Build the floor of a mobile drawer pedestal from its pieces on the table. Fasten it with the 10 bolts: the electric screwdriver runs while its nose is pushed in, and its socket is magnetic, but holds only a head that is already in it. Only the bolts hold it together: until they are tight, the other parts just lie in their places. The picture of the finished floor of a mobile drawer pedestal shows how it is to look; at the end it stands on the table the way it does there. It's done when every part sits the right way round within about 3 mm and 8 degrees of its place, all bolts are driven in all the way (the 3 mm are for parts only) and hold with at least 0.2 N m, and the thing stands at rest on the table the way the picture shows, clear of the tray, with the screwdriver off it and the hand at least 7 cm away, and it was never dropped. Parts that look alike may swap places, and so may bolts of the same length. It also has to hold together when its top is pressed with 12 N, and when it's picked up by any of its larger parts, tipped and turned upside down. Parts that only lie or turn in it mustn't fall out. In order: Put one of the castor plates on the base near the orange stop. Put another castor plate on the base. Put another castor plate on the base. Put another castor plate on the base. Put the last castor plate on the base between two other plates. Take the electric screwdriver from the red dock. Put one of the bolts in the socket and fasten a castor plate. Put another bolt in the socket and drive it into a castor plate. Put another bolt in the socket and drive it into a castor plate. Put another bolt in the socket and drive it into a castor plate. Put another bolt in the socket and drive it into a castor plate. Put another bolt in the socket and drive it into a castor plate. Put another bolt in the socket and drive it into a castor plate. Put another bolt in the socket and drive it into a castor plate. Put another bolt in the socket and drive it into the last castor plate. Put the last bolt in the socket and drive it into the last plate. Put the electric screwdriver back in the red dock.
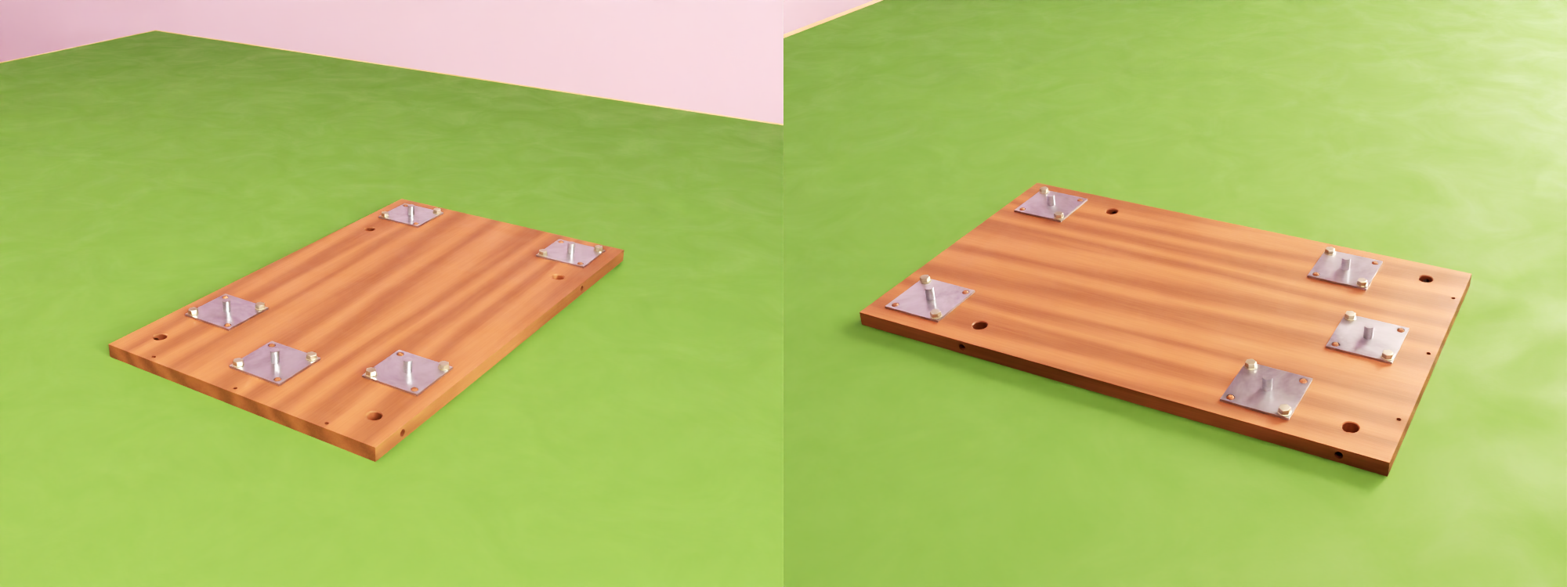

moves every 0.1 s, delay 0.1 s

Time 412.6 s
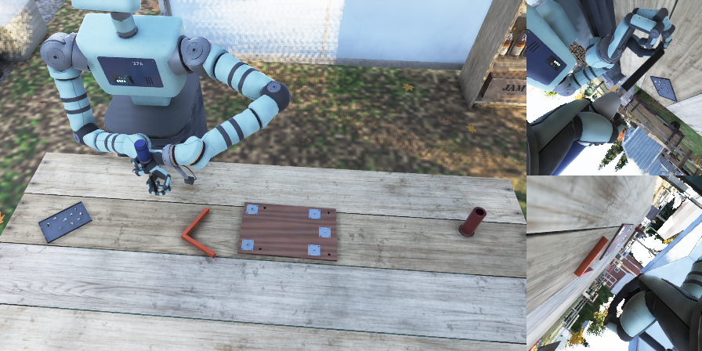C551 R412758439497519402600496496000t515535590i516544591m506536558e334767520 L403721433419515443555483418000t531447587i517470563m504472561e507694483

R499493501499506493500e510501508
R499494501499504496500
R499495501e499499495
R499496501
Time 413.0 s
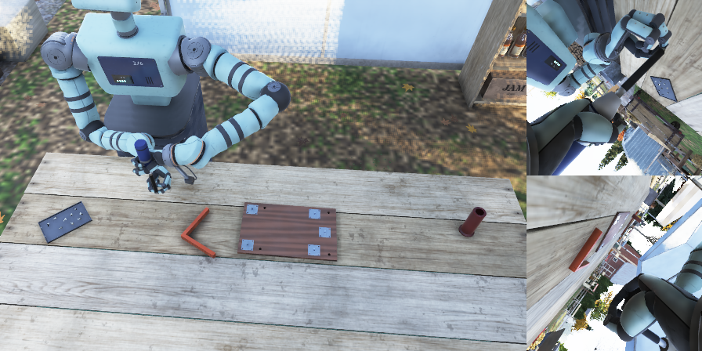C551 R412757439492518402599488489000t515535590i516543591m506536558e338768524 L403721433419515443555483418000t531447587i517470563m504472561e507694483

R499496501
hold
R500497501
hold
